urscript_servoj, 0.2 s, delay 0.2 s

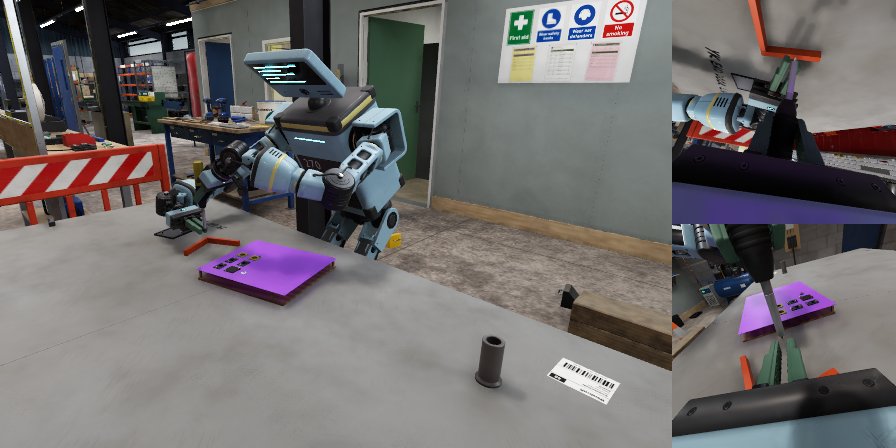R joints 83 15 -45 48 -61 78 -89, 615 -38 74, -12 96 -25, 99 13 -1, 9. L joints 98 21 -58 86 79 -66 -16, 613 -16 188, 23 -68 -69, 95 33 0, 30. Torso joints 369. Base. Camera 1184 1174 523, -66 -68 -32, -71 70 0
servoj([1.4501, 0.2683, -0.7847, 0.8412, -1.0713, 1.3528, -1.5555]) # right
rq_move(233) # right
servoj([1.7100, 0.3734, -1.0180, 1.5081, 1.3820, -1.1480, -0.2834]) # left
rq_move(186) # left
set_torso([0.369])
set_base([0.000, 0.000, 0.0000])

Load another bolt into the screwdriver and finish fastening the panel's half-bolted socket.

servoj([1.4840, 0.3533, -0.8149, 0.8793, -1.0783, 1.3995, -1.3792]) # right
rq_move(232) # right
servoj([1.6702, 0.5089, -0.9878, 1.6588, 1.3256, -1.1467, -0.1482]) # left
rq_move(254) # left
set_base([0.000, 0.000, 0.0001])
